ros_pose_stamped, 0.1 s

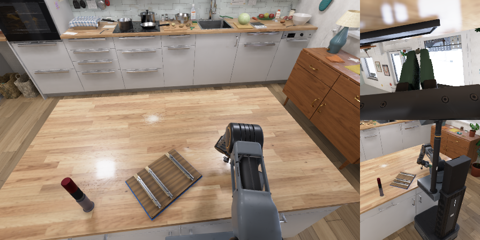R 483 -237 51, -41 -76 -50, 88 -47 0, 6. Base. Camera 23 160 829, 73 -5 -68, -7 -100 0
pose: {position: {x: 0.4835, y: -0.2371, z: 0.0512}, orientation: {x: 0.744, y: 0.444, z: -0.428, w: 0.257}}
gripper: {position: 0.0060}
base: {forward: 0.0000, left: 0.0000, turn_left: 0.000}

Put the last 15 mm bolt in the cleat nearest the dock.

pose: {position: {x: 0.4771, y: -0.2041, z: 0.0664}, orientation: {x: 0.754, y: 0.433, z: -0.412, w: 0.273}}
gripper: {position: 0.0000}
